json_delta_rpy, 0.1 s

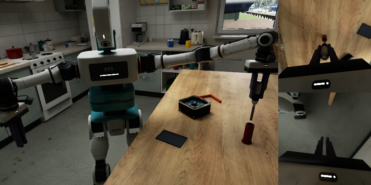R 420 -390 162, 0 0 -100, 97 -26 0, 12. L 417 675 265, 0 -1 -100, -26 -96 0, 29. Base. Camera 1151 38 650, -92 11 -39, 14 99 -5

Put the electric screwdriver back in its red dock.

{"left": {"position": {"x": -0.6, "y": -0.4, "z": -7.7}, "grip": 0.00}}
